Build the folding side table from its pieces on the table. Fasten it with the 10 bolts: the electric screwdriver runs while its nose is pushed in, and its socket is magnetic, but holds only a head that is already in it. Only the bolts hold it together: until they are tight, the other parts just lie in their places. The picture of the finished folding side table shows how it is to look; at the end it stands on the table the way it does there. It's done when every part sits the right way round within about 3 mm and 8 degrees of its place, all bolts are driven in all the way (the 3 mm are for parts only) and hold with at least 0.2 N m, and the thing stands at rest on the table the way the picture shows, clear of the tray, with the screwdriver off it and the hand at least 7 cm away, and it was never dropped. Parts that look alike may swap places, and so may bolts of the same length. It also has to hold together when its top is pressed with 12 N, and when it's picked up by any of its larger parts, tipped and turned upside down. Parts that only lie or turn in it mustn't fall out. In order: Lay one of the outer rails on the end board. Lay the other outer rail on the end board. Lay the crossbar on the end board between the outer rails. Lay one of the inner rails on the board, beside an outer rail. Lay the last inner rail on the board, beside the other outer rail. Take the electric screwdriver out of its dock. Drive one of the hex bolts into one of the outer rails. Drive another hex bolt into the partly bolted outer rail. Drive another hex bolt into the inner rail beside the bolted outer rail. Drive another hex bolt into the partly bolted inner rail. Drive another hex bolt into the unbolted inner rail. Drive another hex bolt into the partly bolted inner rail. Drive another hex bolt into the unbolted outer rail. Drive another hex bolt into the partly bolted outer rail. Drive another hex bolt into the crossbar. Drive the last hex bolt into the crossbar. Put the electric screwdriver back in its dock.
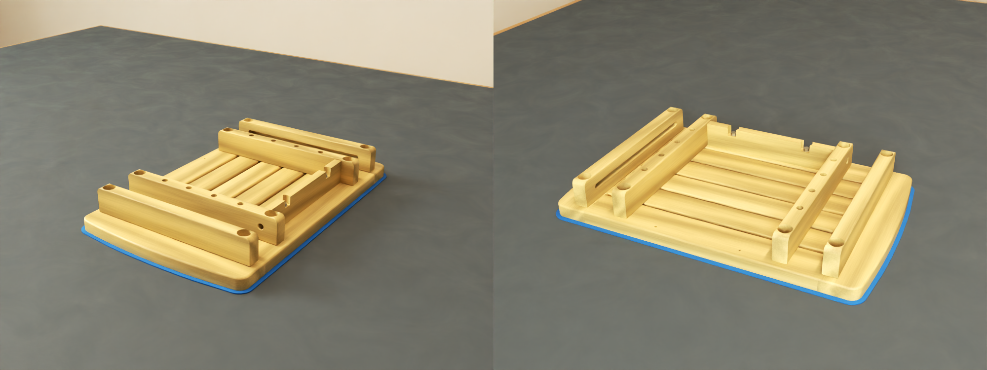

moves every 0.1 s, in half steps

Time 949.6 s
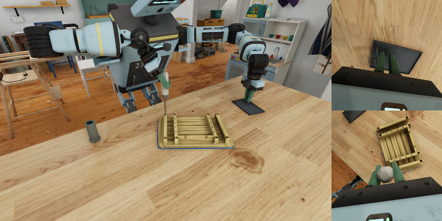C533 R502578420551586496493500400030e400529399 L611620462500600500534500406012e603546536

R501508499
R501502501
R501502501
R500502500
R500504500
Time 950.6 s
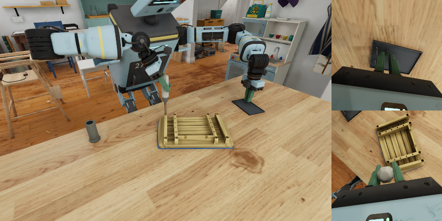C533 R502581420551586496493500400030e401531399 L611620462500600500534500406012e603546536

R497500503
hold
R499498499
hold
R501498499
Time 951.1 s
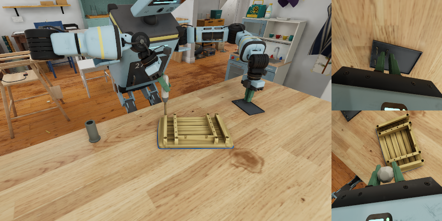C533 R502582420551586496493500400030e401531399 L611620462500600500534500406012e603546536

hold
hold
R500500503
hold
R499500501
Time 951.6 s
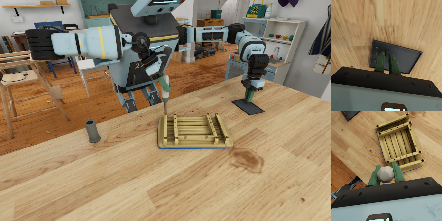C533 R502582420551586496493500400030e401531399 L611620462500600500534500406012e603546536

R499500499
hold
hold
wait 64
L500502500
L500504500
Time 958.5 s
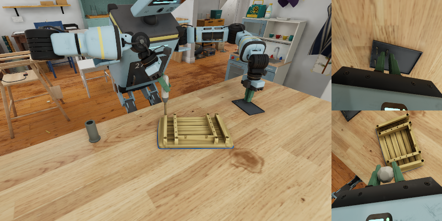C533 R502582420551586496493500400030e401531399 L611620462500600500534500406012e603546536

R500502500 L500506500500498500500
R500504500 L500510500
R500506500 L500512500
R501508499 L499512499
R501510499 L499510499
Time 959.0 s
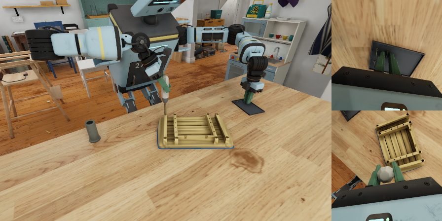C533 R502582420551586496493500400030e401531399 L610623462500600500535500406012e603548536

R500510500 L500510500
R500510500 L501508499
hold
L500502500
hold
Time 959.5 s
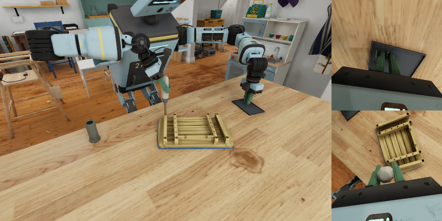C533 R502583420551586496493500400030e401531399 L610624462500600500535500406012e603548536

R501510499
hold
hold
hold
R500508500
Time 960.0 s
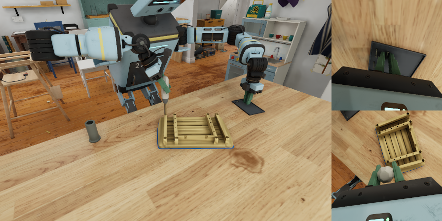C533 R502583420551586496493500400030e401532399 L610624462500600500535500406012e603548536

R500510500
hold
hold
hold
hold
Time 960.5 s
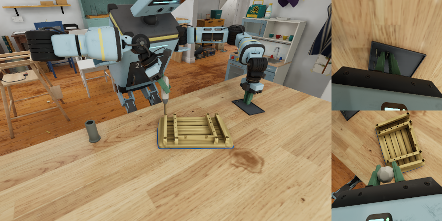C533 R502583420551586496493500400030e401532399 L610624462500600500535500406012e603548536

hold
R500510500
hold
R500510500
hold
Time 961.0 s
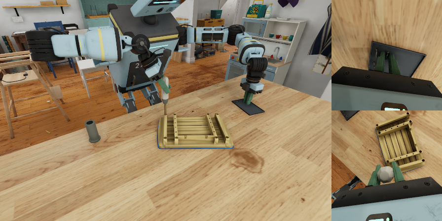C533 R502583420551586496493500400030e401532399 L610624462500600500535500406012e603548536

R500510500
hold
R500510500
hold
hold
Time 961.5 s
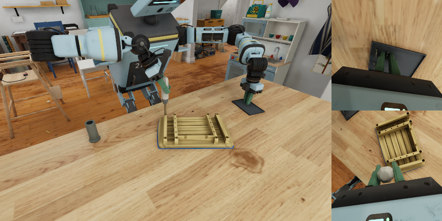C533 R502584420551586496493500400030e401532399 L610624462500600500535500406012e603548536

hold
R500510500
hold
R501510501
hold
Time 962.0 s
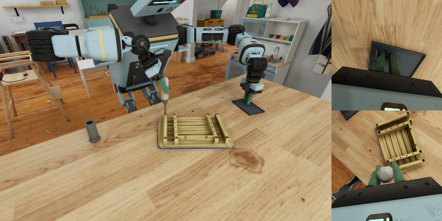C533 R502584420551586496493499400030e401532398 L610624462500600500535500406012e603548536

hold
R500510500
hold
R500510500
hold
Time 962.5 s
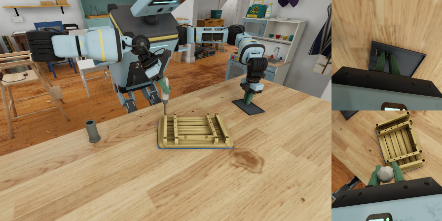C533 R502584420551586496493499400030e401532398 L610624462500600500535500406012e603548536

hold
hold
R500510500
hold
hold
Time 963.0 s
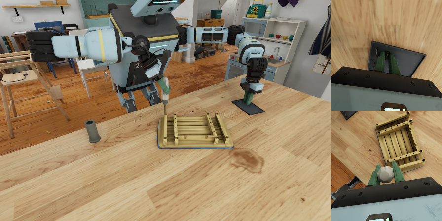C533 R502584420551586496493500400030e401532398 L610624462500600500535500406012e603548536

R501510499
hold
hold
hold
hold
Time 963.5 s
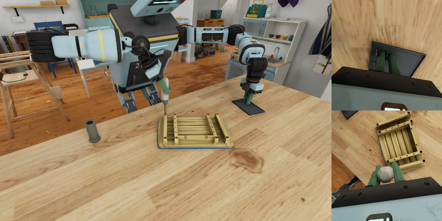C533 R502584420551586497494500400030e401532398 L610624462500600500535500406012e603548536

hold
hold
hold
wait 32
R500508500 L501502499500500500488
R500504500
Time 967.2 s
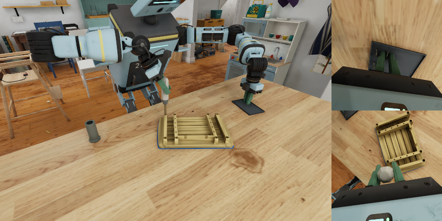C533 R502584420551586496493500400030e401532398 L610624462500600500535500406011e603548536

R500496500
R500488500
R507480501e506484503 L500498500
R521464501 L500488500
R542458499 L500472500500502497500
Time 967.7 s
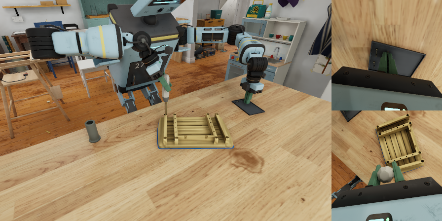C533 R504580420550586496493500400030e403529399 L610623462500600500535500406002e603548536

R565458498 L496458496498504493500
R576460498e575472502 L490456485500506486500
R581460499 L484470476498510476500
R582460501 L479482472496514469500
R582462498 L478486471496516469500
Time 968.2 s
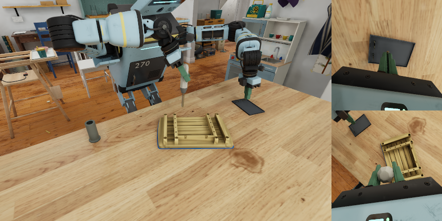C533 R525569420551586497493500400030e423523400 L607614457518598498526493404002e602542534

R583460496e577480518 L477486469496516469500
R585460495 L475488471496514469500
R586460496 L474486470498514468500
R586462499 L475486468498516468500
R583462499e577488538 L476484467496516469500e482482455
